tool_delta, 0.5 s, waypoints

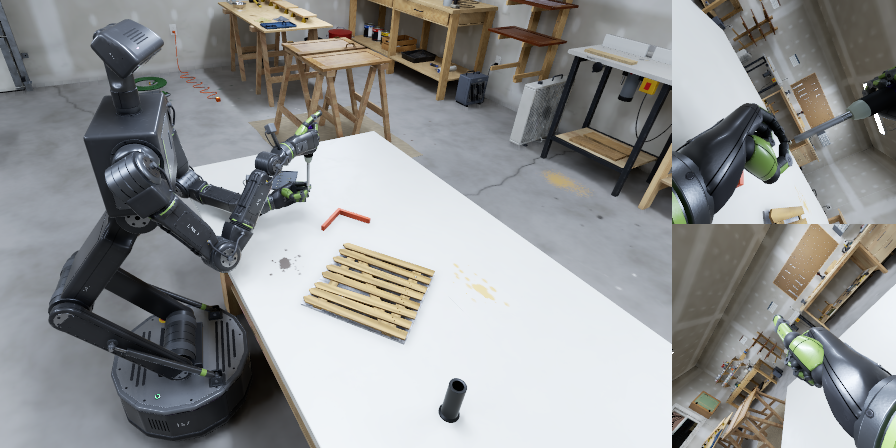R -69 582 1340, 0 -11 99, 99 -12 -2, 0, tips 68 93 79, 22 41 73, 5 35 66, -11 33 63, -28 42 72. L -55 797 1280, 90 -24 -36, -37 -1 -93, 0, tips 18 -40 106, 20 -52 108, 6 -44 69, -10 -41 62, -21 -40 55. Base. Camera 942, 2 59 81, 100 -4 0

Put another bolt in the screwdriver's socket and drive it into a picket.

R498501500500499500501t496502500i500501495m500503495r500501497l500500498 L500500500t501498499i500502499m500500500r500500500l500500500 B500500500
